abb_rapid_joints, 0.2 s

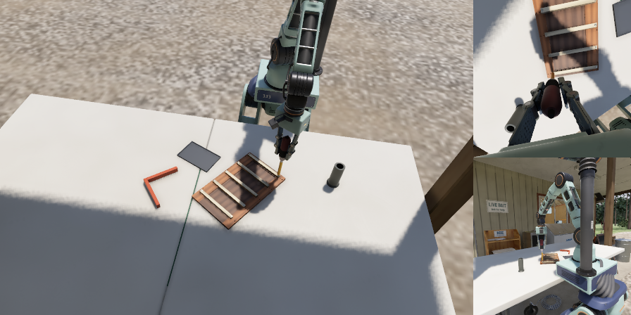R joints -23 16 -20 114 6 50 30, 458 35 161, 3 -1 -100, -50 -87 0, 30. Torso joints 280. Base. Camera 1290 -49 1035, -66 -6 -75, -15 99 5
MoveAbsJ [-22.8,16.1,-20.0,113.5,5.8,49.9,29.6], vmax, fine, tool0;
g_MoveTo 30.2;
Set_torso [280.2];
Set_base [0.0,0.0,0.0];

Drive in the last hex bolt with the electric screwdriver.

MoveAbsJ [-22.9,15.8,-19.9,114.2,5.7,49.6,29.8], vmax, fine, tool0;
g_MoveTo 1.4;
Set_base [0.0,-0.1,0.0];
